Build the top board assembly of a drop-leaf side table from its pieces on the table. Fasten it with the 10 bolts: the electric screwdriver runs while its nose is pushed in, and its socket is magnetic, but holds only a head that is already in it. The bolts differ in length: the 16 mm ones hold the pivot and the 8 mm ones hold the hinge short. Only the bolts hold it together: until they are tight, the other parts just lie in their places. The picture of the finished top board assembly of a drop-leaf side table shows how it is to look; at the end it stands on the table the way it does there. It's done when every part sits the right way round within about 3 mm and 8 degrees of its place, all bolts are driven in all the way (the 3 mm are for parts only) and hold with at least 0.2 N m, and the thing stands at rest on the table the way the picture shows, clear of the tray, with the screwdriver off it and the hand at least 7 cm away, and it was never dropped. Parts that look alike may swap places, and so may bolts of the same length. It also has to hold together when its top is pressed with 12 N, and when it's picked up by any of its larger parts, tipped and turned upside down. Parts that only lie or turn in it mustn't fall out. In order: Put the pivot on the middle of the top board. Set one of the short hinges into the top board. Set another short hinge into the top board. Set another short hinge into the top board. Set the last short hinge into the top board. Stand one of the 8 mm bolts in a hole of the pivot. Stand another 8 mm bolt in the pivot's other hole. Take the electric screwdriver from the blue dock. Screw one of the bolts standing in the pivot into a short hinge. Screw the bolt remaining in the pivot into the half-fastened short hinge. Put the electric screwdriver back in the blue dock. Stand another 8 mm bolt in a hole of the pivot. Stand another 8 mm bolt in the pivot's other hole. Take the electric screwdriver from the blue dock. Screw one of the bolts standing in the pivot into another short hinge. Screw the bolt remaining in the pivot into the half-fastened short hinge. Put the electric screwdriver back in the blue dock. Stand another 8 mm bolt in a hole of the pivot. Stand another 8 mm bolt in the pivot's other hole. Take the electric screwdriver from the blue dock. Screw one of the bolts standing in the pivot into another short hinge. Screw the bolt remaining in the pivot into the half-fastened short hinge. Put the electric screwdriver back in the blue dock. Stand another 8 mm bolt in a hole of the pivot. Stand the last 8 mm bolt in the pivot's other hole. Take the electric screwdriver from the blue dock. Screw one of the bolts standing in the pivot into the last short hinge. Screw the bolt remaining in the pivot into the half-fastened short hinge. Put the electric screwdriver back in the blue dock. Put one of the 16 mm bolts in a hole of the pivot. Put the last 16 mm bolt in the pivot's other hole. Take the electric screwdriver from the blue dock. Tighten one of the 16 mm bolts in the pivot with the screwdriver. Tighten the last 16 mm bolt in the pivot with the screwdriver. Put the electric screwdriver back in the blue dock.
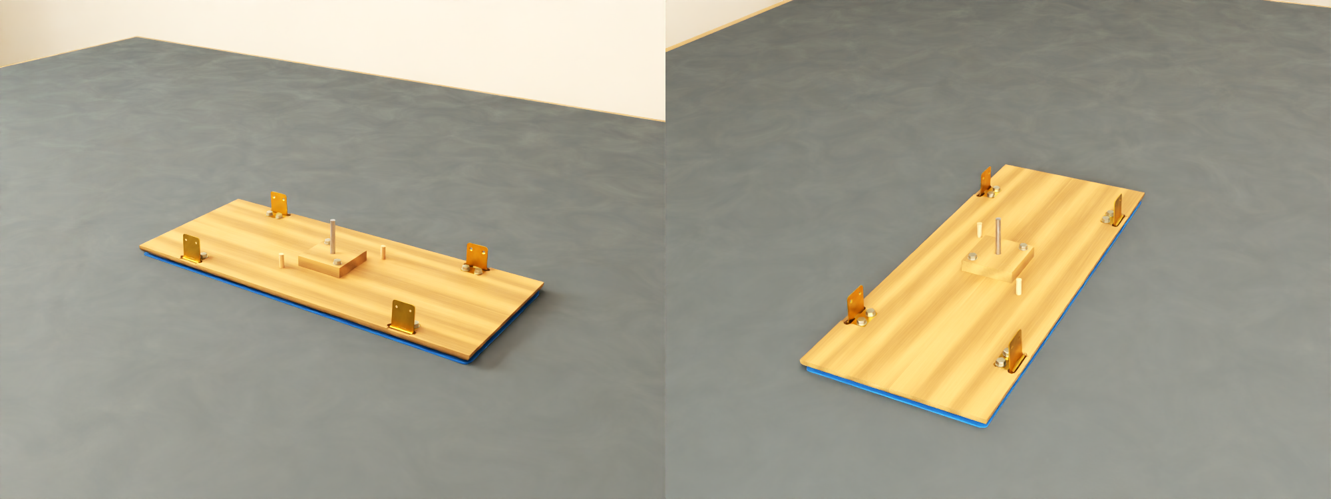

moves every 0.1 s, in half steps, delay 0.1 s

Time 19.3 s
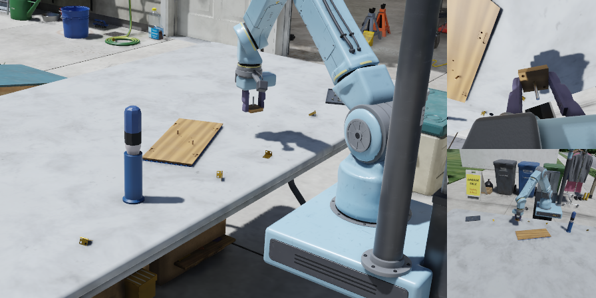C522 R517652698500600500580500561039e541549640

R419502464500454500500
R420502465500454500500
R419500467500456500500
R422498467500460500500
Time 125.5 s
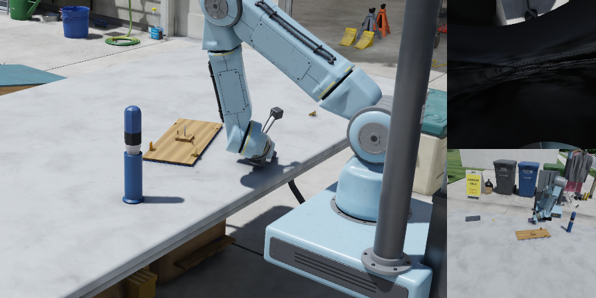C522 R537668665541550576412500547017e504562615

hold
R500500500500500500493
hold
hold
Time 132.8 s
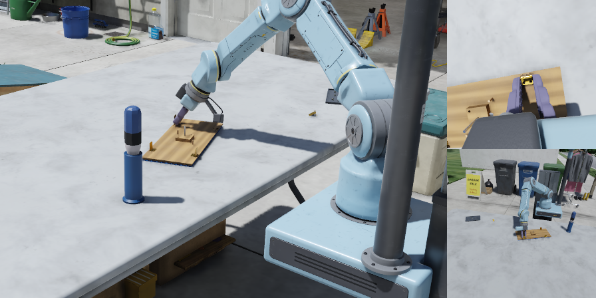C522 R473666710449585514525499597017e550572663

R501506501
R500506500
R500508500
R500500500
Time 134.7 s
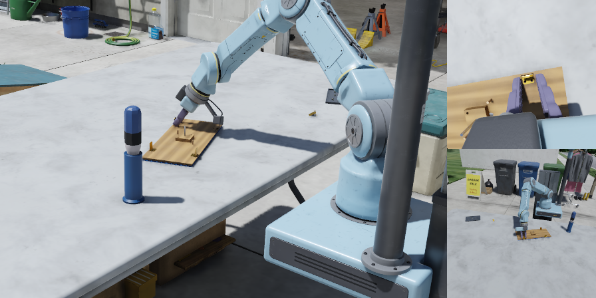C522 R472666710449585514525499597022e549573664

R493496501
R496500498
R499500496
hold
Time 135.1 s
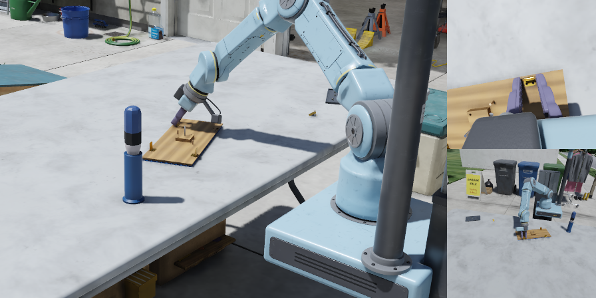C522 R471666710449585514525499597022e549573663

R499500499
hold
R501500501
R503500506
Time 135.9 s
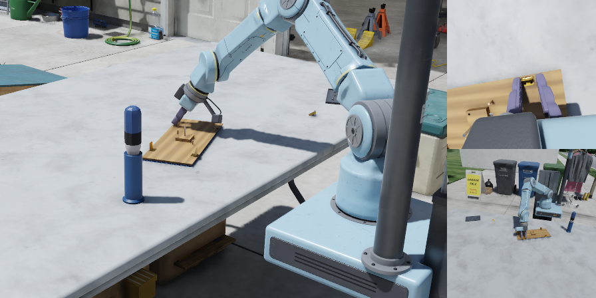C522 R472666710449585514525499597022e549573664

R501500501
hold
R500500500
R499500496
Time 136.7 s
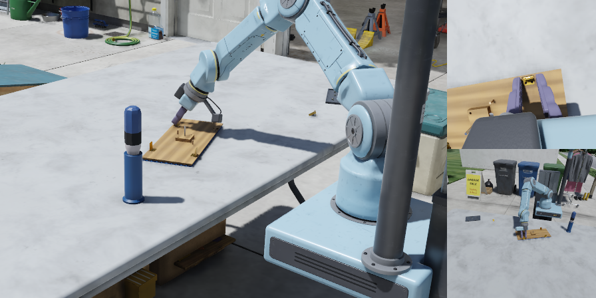C522 R472665710449585514525499597022e549572663

R500472500
R500472500
R499480499
hold
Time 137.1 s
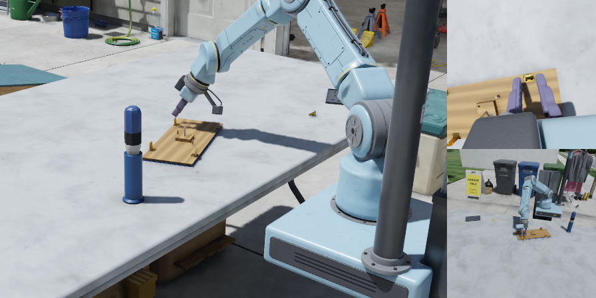C522 R472659710449585514525499597022e550568661

R500500500
hold
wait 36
R503494500
R508472503
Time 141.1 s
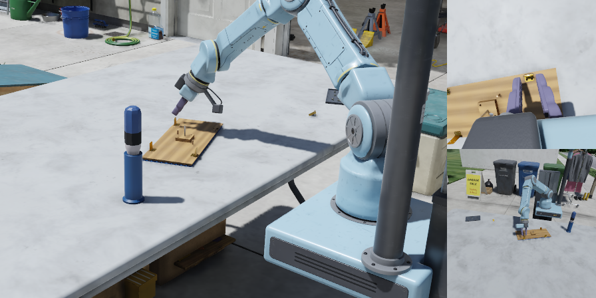C522 R472659710449585514525499597022e550568661

R524456508500502497500
R559466516497504494500
R587488525496506490500
R600496533495510489500
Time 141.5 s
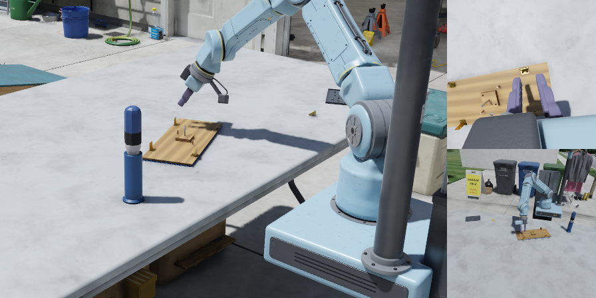C522 R481652712452586514527499596022e557562659

R597496532496510487500
R592500534495510486500
R590502534493512484500
R590502531493512484500
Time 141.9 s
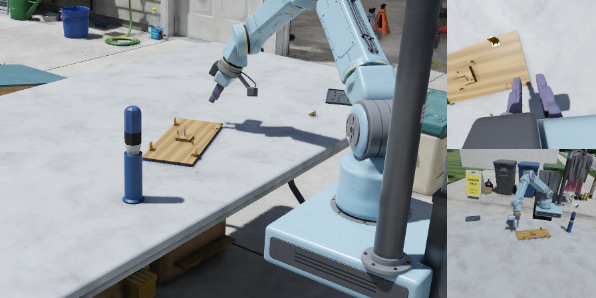C522 R502651720462591514535500594022e563559659

R593502528493512481518
R595502525492512483500
R595500525492512483500
R598500528491514481500
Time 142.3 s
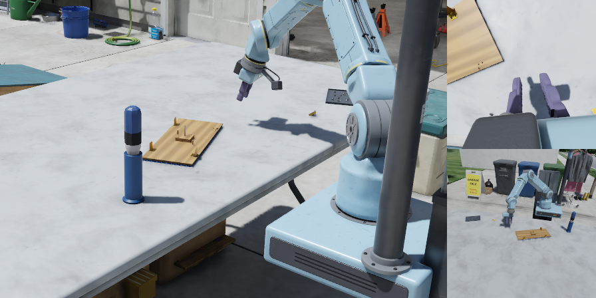C522 R519652725473596513542499591035e567558659

R593500528491514484500
R595498528491512484500
R598498528491512484500
R591498527492510486500
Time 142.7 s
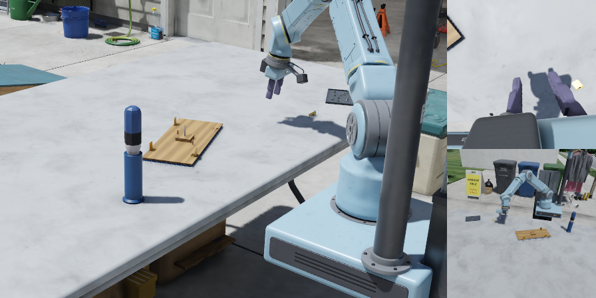C522 R543651733488599508552500586040e572560662

R593502525492510488500
R584504522493508490500
R573504519495506491500
R563504517495506494500
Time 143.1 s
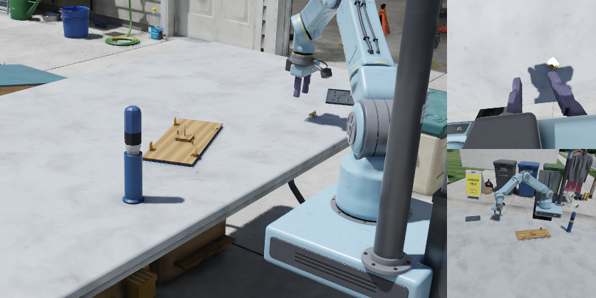C522 R562652738497600503558500582040e577565665

R553508516496504496500
R531514512
R517518506
R506512503
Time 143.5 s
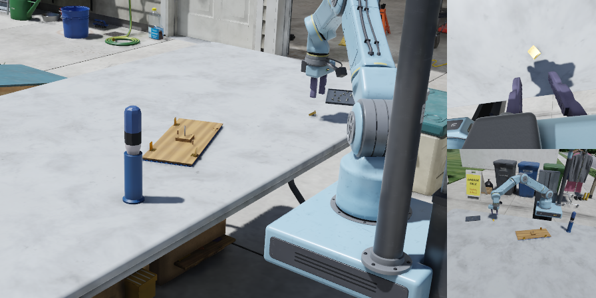C522 R572653741500600500560500580040e580568667

hold
hold
R500500500
R500500500499502499500
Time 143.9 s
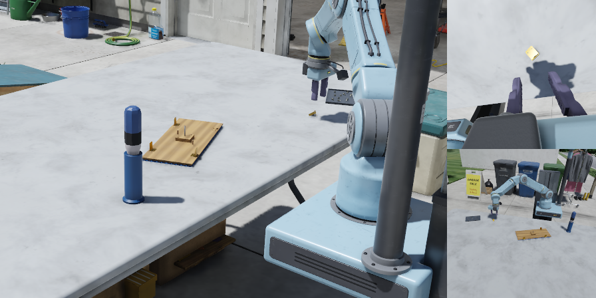C522 R572655741500600500560500580040e580569668

hold
R500500500500500500500
hold
hold
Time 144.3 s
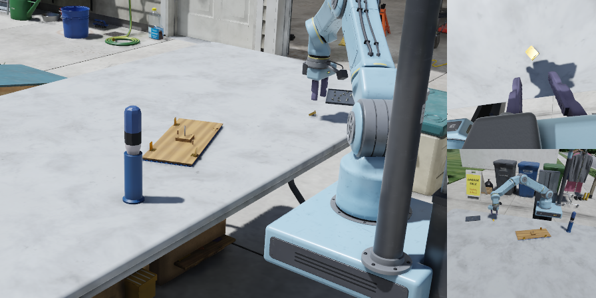C522 R572655741500600500560500580040e580569668

hold
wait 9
R500494500
R501474501499498499500
R500462503495494491500
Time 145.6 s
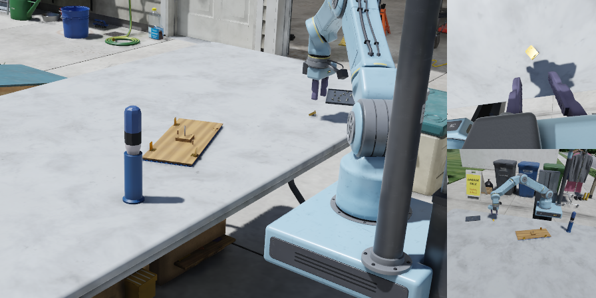C522 R573654741500600500560500580040e580569668

R498476507486486480500
R497500511480478470500
R497514514477474464500
R497516511480472461486
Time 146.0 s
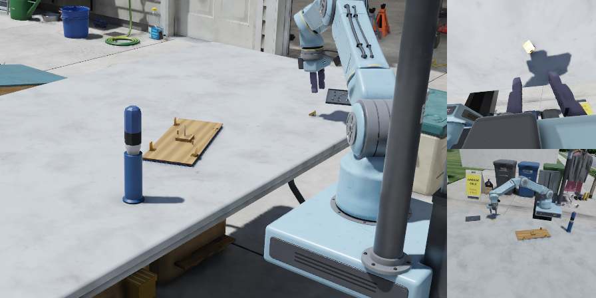C522 R572650743518598490550500587040e574574670

R497516508481474460500
R497516506483474461500
R497518506484474460500
R499518501487474457500
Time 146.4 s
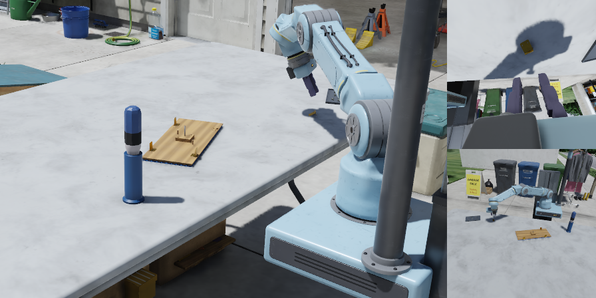C522 R572653745548587484531500595026e561590674

R500520500490474457500
R500522500493474460500
R500524500494476462500
R497524500495480466500
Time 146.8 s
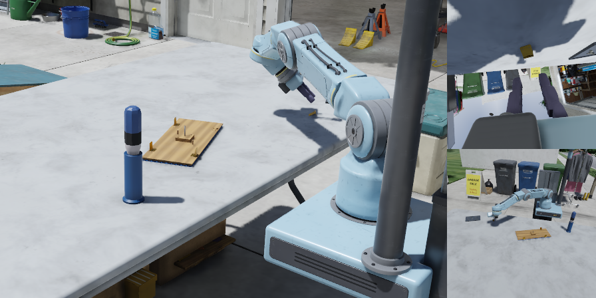C522 R572659745577564492510500599026e548602673

R496524501498486477500
R499520501499492487500
R501512501
hold
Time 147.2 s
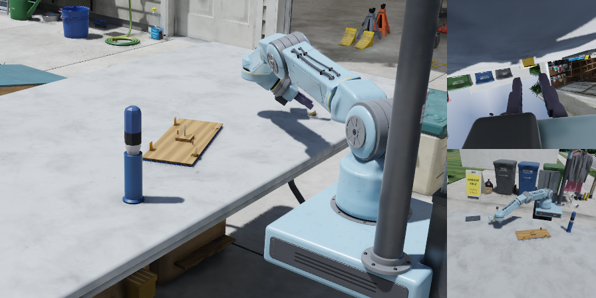C522 R571662745584554497503500600026e544606672

hold
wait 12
R503500500
R508506503500498500500
R517512506500496500500
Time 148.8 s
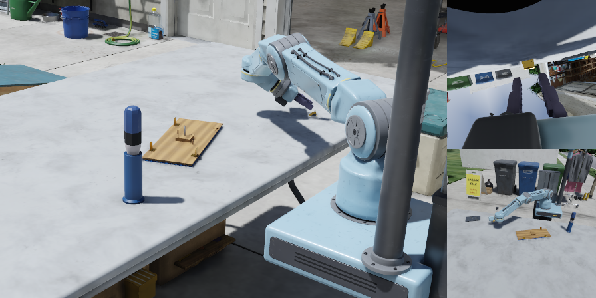C522 R571663745584554497503500600026e545606672

R515516508500496500500
R510512505500496500500
R504508502
hold
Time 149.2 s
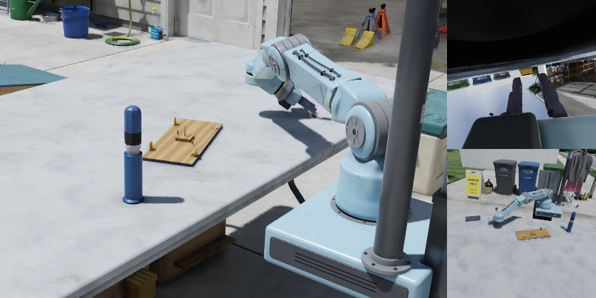C522 R574666747584554500500500600026e546607673

hold
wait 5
R500506500
R500512500
R500514497
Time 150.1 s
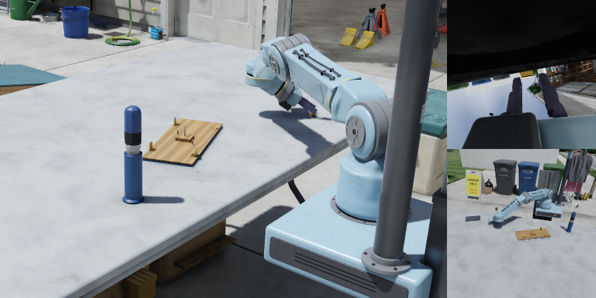C522 R574666747584554500500500600026e546607673

R500512497
R499512499
R500512500
R500500500
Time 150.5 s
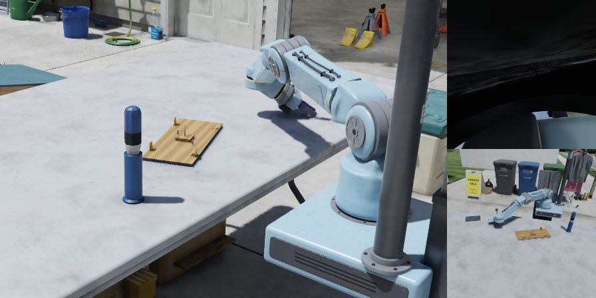C522 R574668746584554500500500600026e546609673

hold
hold
hold
hold
hold
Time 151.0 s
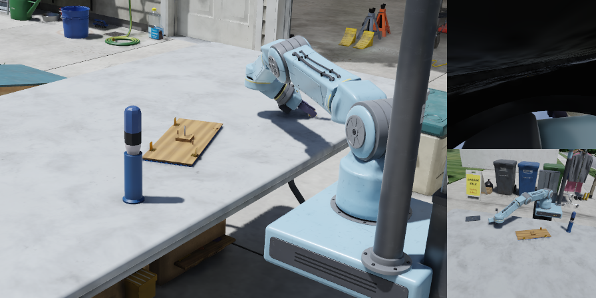C522 R574668746584554500500500600026e546608673

hold
R500500500500500500486
R500500503
R500500506
R501502504
hold
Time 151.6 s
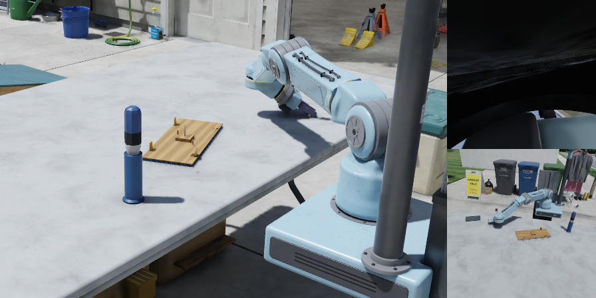C522 R574668747584554500500500600017e546610673

R501500501500500500493
R501500501500500500504
hold
hold
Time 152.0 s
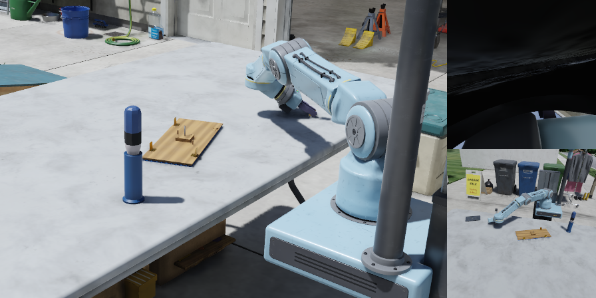C522 R574668747584554500500500600017e546610673

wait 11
R499492501500500503500
R499474501500500506500
R500468500500502517500
R500480500500502535500
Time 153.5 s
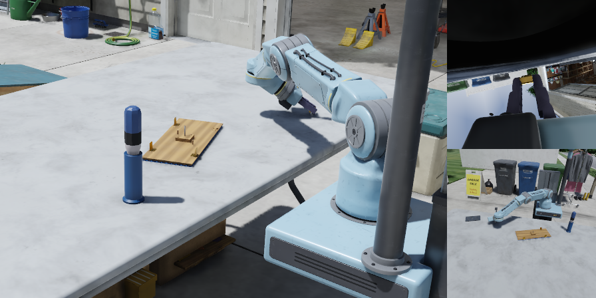C522 R574665747582557500500500600017e546607673

R501492499503504547500
R501494499503504552500
R499496499503504552500
R500496500503504552500
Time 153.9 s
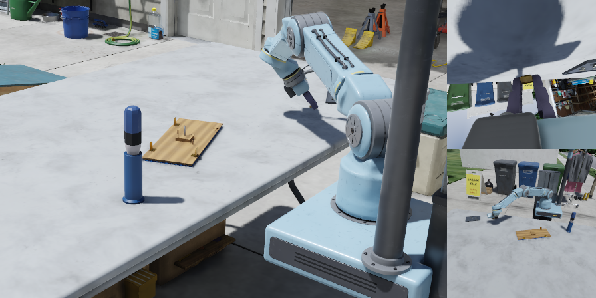C522 R574663747554584498503500600017e559589673

R499498501503504552500
R499502501503504552500
R499504499503504552500
R500504500503504552500
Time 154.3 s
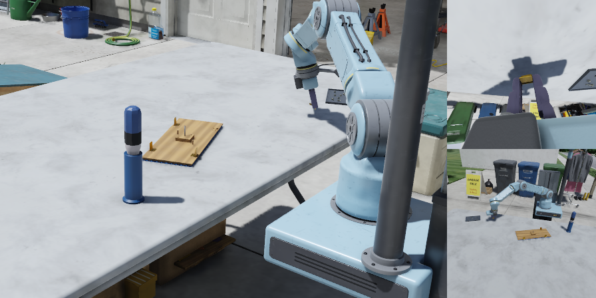C522 R574663747518598499506500600017e576581673

R500504500504504551500
R501506499506504553500
R503504500506504553500
R501504501506504553500
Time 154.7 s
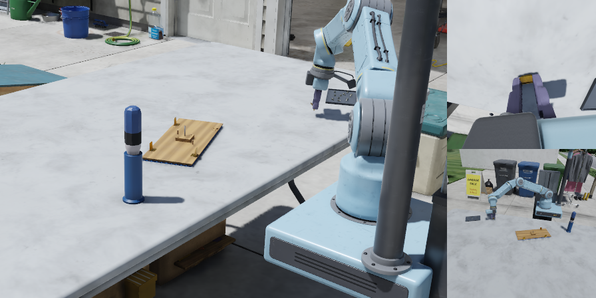C522 R574663747485599502508500600017e589580672

R500508500506504553500
R503508500506504553500
R503510500506504544500
R503514500503502533500
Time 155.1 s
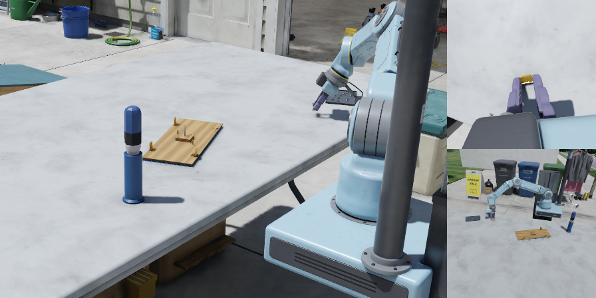C522 R574665747450586506511499599017e608585671

R500514500502502520500
hold
R501502499500500503500
hold
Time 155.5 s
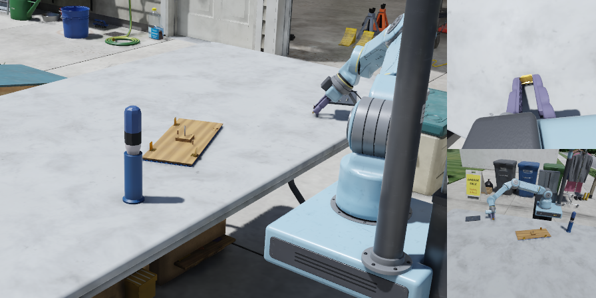C522 R574666747439579508512499599017e616591670

hold
hold
R500504500
R500506500
R500508500
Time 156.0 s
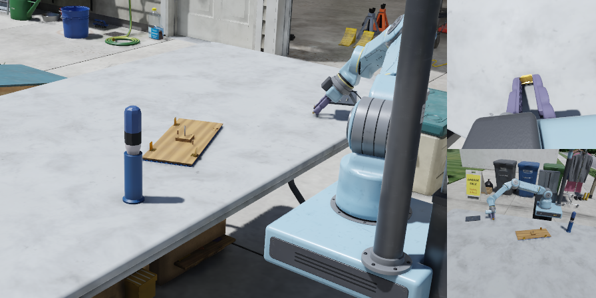C522 R574667747439579508512500599017e616591670

R500508500
R500508500
R499508499
R500508500
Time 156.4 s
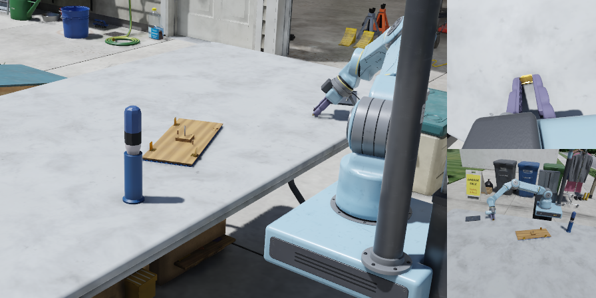C522 R574669747439579508512499599017e616592671

R500500500
hold
hold
hold
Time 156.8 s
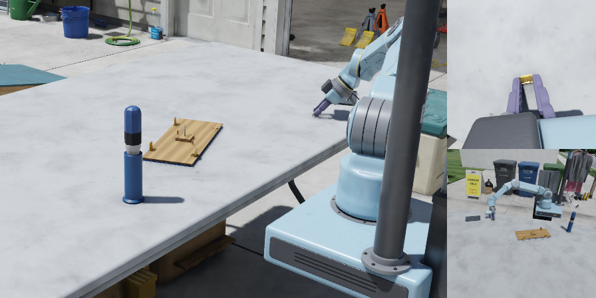C522 R574669747439579508512500599017e616592671

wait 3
R500500500500500500514
R500500500500500500509
hold
R500500497
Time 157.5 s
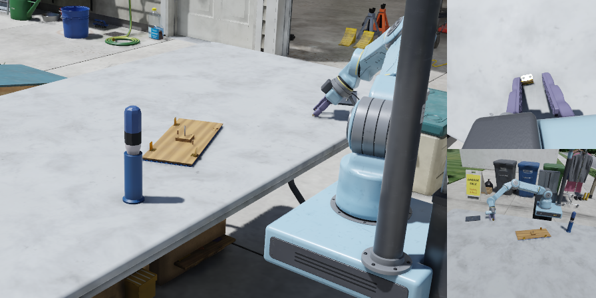C522 R574669747439579508512500599026e616592671

hold
R500498497
R500494500
R500486500
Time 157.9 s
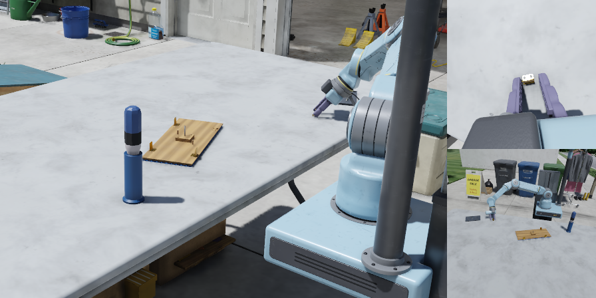C522 R574668747439579508512500599026e616592670

R499480501
R500478500
R500478500
R501484499
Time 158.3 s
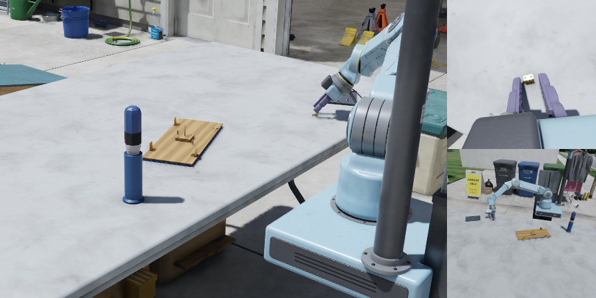C522 R574665747439579508512500599026e616589670

hold
hold
hold
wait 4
R500488500
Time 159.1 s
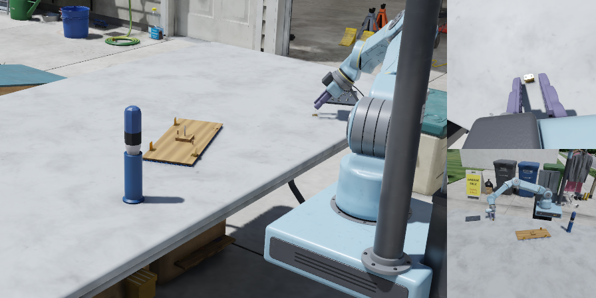C522 R574663746439579508512500599026e616588669

R500470500500500497500
R499466499499500484500
R497480497495500466500
R497498497493500455500
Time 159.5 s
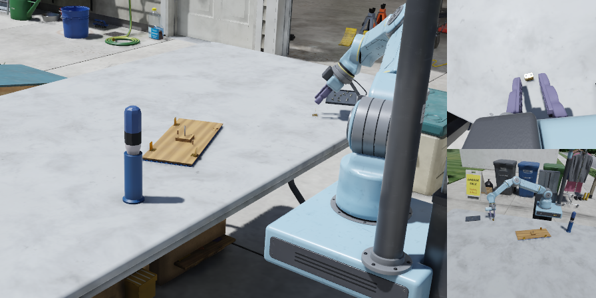C522 R574657746446584507512499599026e610581669

R500506497492500450500
R503508497493500449500
R500510497494500447500
R500510497493500446500
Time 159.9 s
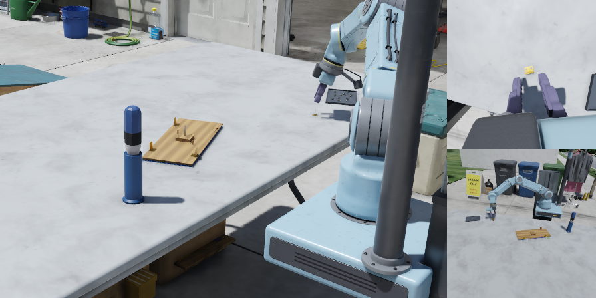C522 R574658746475597503512500599026e597576670

R499512499492498447500
R499516499494498459500
R500520500498500472500
R503516500499500484500
